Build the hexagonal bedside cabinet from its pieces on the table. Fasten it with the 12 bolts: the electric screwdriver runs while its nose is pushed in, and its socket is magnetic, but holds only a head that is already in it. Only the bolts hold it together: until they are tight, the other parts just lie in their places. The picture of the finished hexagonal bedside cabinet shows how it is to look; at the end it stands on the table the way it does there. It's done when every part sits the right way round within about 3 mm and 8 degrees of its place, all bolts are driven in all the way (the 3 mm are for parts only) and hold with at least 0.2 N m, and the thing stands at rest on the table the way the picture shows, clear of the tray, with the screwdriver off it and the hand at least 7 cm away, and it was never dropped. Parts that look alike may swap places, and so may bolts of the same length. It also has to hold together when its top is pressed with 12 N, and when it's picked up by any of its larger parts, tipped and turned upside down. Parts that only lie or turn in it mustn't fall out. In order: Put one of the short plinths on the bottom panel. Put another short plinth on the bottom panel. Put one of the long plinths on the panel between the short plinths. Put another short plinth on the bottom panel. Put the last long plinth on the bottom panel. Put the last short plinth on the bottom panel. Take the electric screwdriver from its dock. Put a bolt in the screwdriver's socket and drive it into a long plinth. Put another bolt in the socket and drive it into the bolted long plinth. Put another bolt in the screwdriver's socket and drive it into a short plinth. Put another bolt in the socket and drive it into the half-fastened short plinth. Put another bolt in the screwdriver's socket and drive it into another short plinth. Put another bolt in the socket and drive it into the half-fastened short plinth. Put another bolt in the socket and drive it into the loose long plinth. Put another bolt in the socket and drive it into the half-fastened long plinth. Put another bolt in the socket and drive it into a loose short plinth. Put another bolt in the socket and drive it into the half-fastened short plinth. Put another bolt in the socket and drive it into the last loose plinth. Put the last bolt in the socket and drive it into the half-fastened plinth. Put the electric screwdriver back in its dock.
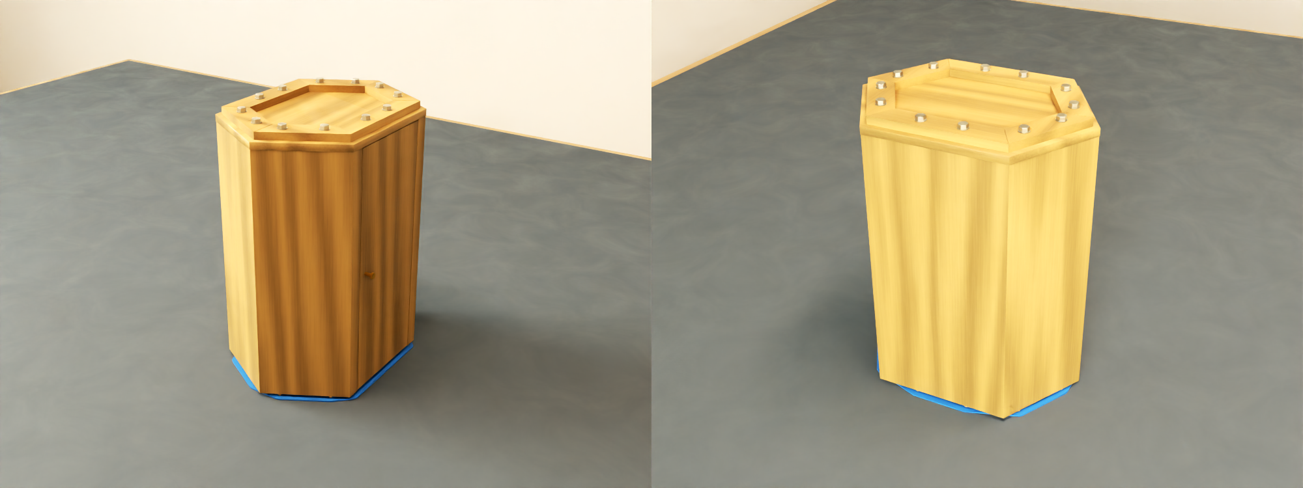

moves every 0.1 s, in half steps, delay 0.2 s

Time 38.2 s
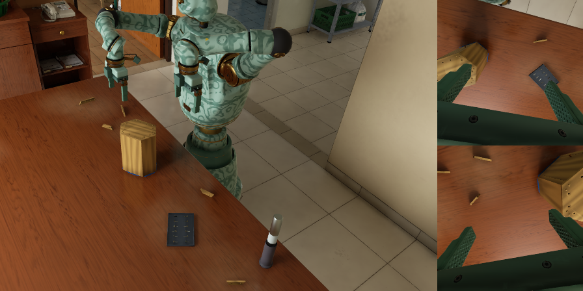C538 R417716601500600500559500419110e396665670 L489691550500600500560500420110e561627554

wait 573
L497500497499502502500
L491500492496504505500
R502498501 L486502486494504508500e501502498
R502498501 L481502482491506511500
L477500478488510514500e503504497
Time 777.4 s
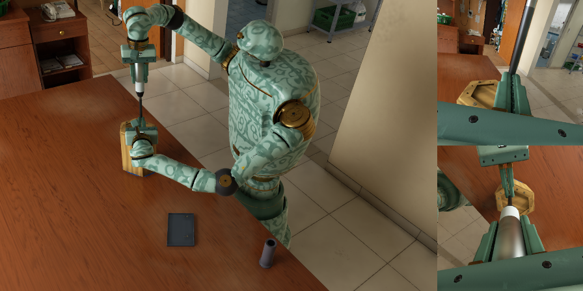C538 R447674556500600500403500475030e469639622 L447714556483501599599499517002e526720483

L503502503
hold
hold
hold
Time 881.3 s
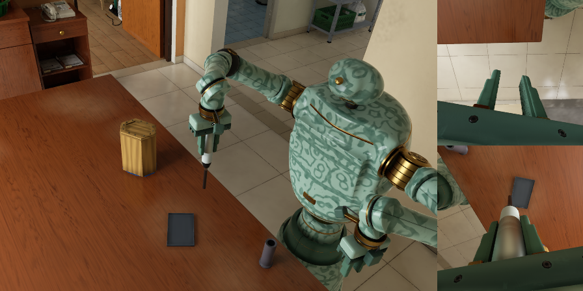C538 R511683475500600500411500455030e519645545 L602707395500600500592500538030e672669391

R591532467
R592530462
R593532461
R593534461
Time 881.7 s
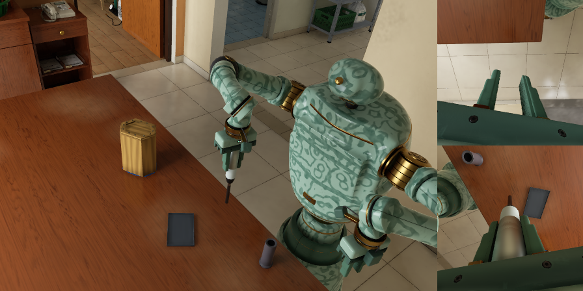C538 R530691468500600500411500455030e519649539 L602707395500600500592500538030e672669391

R593538464
R592540465
R591538467e526532438
R580538471
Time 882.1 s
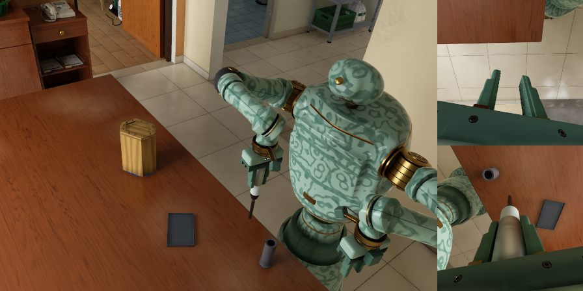C538 R549699460500600500411500455030e523653527 L602707395500600500592500538030e672669391

R555544478500500500500
R530542486
R512532495
R501518498
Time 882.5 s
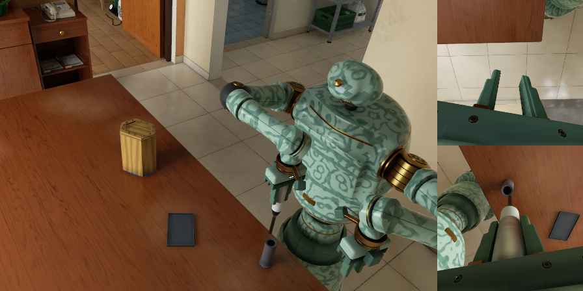C538 R565708454500600500411500455030e528659516 L602707395499600500592500538030e672670391

hold
hold
hold
hold
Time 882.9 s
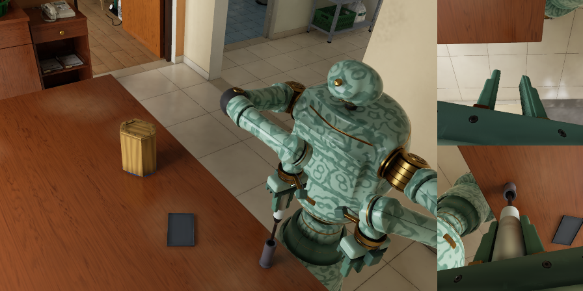C538 R566713453500600500411500455030e528662514 L602707395500600500592500538030e672670391

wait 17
R502498501
R502510501
R501526498
R501538498
R501544498
